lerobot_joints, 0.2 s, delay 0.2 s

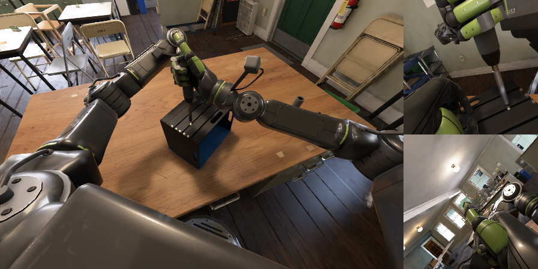R joints 78 14 -85 105 133 11 30, 370 232 416, -47 88 11, 88 45 18, 0, tips 64 95 80, 22 34 63, 6 32 58, -12 29 54, -28 42 70. L joints 70 33 -54 62 120 -108 -66, 471 174 233, -36 -17 -92, 26 93 -27, 3, tips 18 -34 106, 18 -60 108, 6 -44 74, -10 -40 66, -21 -39 60. Torso joints 408. Base. Camera 93 27 607, 56 20 -81, 35 -94 0
{"right_j1.pos": 77.8, "right_j2.pos": 13.8, "right_j3.pos": -84.9, "right_j4.pos": 104.5, "right_j5.pos": 132.6, "right_j6.pos": 10.6, "right_j7.pos": 30.5, "right_grip.pos": 0, "right_thumb_x.pos": 64.4, "right_thumb_y.pos": 95.0, "right_thumb_z.pos": 80.0, "right_index_x.pos": 21.7, "right_index_y.pos": 34.1, "right_index_z.pos": 62.6, "right_middle_x.pos": 5.5, "right_middle_y.pos": 31.8, "right_middle_z.pos": 58.0, "right_ring_x.pos": -11.5, "right_ring_y.pos": 28.7, "right_ring_z.pos": 53.7, "right_little_x.pos": -28.3, "right_little_y.pos": 42.2, "right_little_z.pos": 70.1, "left_j1.pos": 70.4, "left_j2.pos": 33.2, "left_j3.pos": -53.8, "left_j4.pos": 61.7, "left_j5.pos": 120.3, "left_j6.pos": -107.6, "left_j7.pos": -65.9, "left_grip.pos": 3, "left_thumb_x.pos": 17.6, "left_thumb_y.pos": -34.1, "left_thumb_z.pos": 106.3, "left_index_x.pos": 18.1, "left_index_y.pos": -60.1, "left_index_z.pos": 108.1, "left_middle_x.pos": 6.4, "left_middle_y.pos": -43.6, "left_middle_z.pos": 74.1, "left_ring_x.pos": -10.2, "left_ring_y.pos": -40.5, "left_ring_z.pos": 66.3, "left_little_x.pos": -21.4, "left_little_y.pos": -38.8, "left_little_z.pos": 59.6, "t1.pos": 407.5, "forward.pos": 0.0, "left.pos": 0.0, "turn_left.pos": 0.0}

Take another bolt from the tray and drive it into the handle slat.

{"right_j1.pos": 77.5, "right_j2.pos": 14.0, "right_j3.pos": -85.0, "right_j4.pos": 104.6, "right_j5.pos": 132.3, "right_j6.pos": 10.5, "right_j7.pos": 30.4, "right_grip.pos": 0, "right_thumb_x.pos": 63.9, "right_thumb_y.pos": 95.2, "right_thumb_z.pos": 80.0, "right_index_x.pos": 21.7, "right_index_y.pos": 35.7, "right_index_z.pos": 61.7, "right_middle_x.pos": 5.4, "right_middle_y.pos": 35.3, "right_middle_z.pos": 56.1, "right_ring_x.pos": -12.0, "right_ring_y.pos": 31.8, "right_ring_z.pos": 49.9, "right_little_x.pos": -28.3, "right_little_y.pos": 42.2, "right_little_z.pos": 68.5, "left_j1.pos": 70.4, "left_j2.pos": 33.2, "left_j3.pos": -53.8, "left_j4.pos": 61.7, "left_j5.pos": 120.3, "left_j6.pos": -107.6, "left_j7.pos": -65.9, "left_grip.pos": 2, "left_thumb_x.pos": 17.6, "left_thumb_y.pos": -34.3, "left_thumb_z.pos": 106.4, "left_index_x.pos": 18.1, "left_index_y.pos": -59.9, "left_index_z.pos": 108.0, "left_middle_x.pos": 6.2, "left_middle_y.pos": -43.2, "left_middle_z.pos": 73.7, "left_ring_x.pos": -10.2, "left_ring_y.pos": -40.7, "left_ring_z.pos": 66.4, "left_little_x.pos": -21.2, "left_little_y.pos": -38.8, "left_little_z.pos": 59.6, "t1.pos": 407.6, "forward.pos": 0.1, "left.pos": -0.1, "turn_left.pos": 0.0}
